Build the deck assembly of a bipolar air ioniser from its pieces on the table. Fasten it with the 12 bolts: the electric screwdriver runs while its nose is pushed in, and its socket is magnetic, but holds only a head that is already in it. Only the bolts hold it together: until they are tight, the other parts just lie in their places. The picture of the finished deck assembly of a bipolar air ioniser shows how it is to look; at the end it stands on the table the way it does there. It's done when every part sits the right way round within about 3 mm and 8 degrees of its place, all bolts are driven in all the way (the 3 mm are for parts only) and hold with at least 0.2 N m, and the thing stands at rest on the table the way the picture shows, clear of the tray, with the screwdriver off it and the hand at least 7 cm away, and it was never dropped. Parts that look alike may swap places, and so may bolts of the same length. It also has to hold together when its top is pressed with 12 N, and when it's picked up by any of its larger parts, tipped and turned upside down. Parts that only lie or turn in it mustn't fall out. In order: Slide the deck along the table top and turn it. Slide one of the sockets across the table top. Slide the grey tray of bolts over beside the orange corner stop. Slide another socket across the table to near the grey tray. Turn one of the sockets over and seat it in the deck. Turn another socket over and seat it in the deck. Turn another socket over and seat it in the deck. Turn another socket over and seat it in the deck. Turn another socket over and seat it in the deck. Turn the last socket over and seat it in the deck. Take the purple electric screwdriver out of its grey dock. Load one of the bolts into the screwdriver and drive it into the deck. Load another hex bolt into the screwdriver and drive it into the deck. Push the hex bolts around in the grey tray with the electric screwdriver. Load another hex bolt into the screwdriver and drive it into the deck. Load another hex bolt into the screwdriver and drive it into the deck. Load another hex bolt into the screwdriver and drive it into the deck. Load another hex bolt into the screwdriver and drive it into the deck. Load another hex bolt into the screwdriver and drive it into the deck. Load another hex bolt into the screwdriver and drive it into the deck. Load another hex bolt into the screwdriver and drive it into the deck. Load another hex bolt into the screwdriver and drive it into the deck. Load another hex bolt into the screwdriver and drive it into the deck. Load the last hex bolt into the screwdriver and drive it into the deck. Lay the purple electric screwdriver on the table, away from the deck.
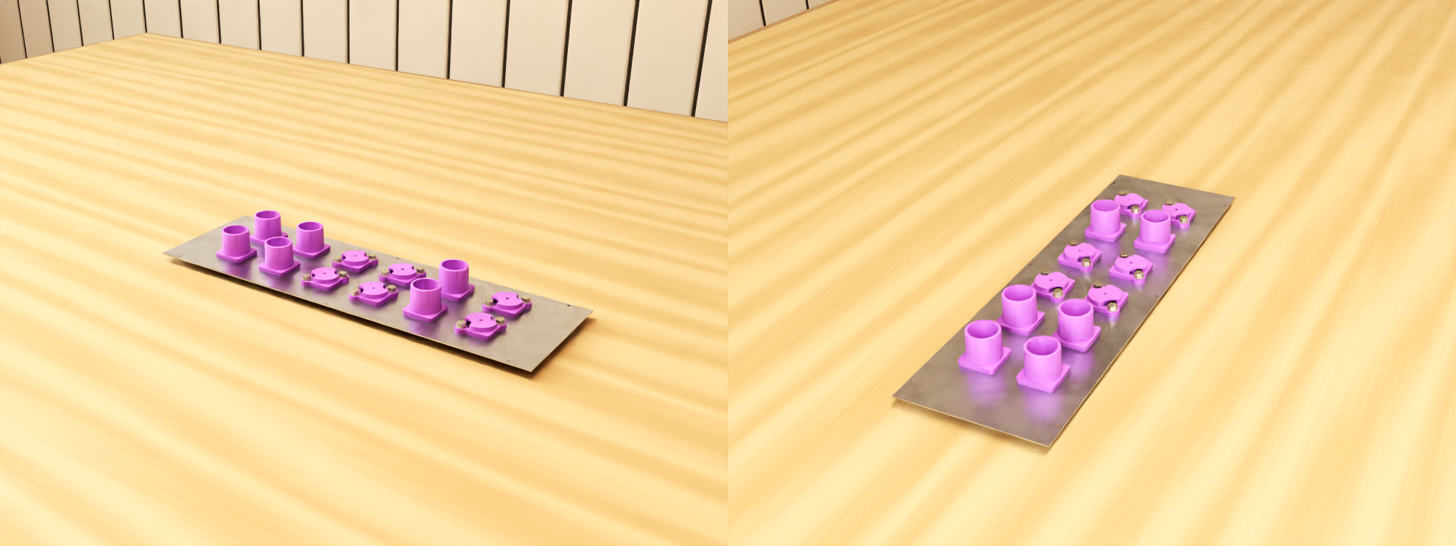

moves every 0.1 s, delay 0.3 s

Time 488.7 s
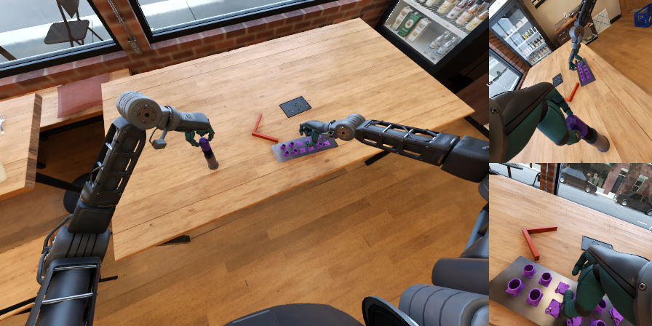C566 R570666353477596487470505595019t517523607i517571608m507544574r490540566e634573272 L467624326500600500413500450018t515477625i515432626m506456574r490460566e406610243 E485566

Lm500500497r500500497
Li505533486m500500497r500500497
Lt505468488m500500497r500500497
Lm500500497r500500497
Lt506467487i506532486m500500497r500499497
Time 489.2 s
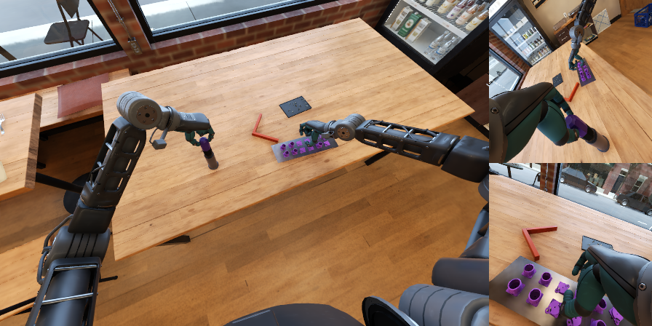C566 R570666353477596487470506595019t517523607i517571608m507544574r490540566e634573272 L467624326500600500413500450014t513474624i515434625m507456570r490460562e406610243 E485566

Lm500500497
L500492500m500500497r500499498
L499477500
L499465501t506467487m500499498r500499498
L500461501
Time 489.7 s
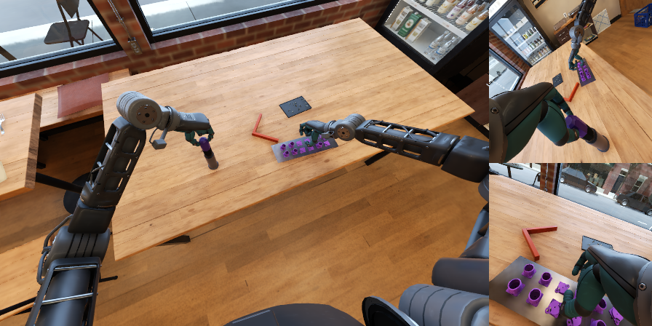C566 R570666353477596487470506595019t517523607i517571608m507544574r490540566e634573272 L467623325500600500413500450014t513474624i516434625m507456565r490459558e406610243 E485566

L501461500r499499499
L500462500t507467487
L500464500
L499466499
L499475499
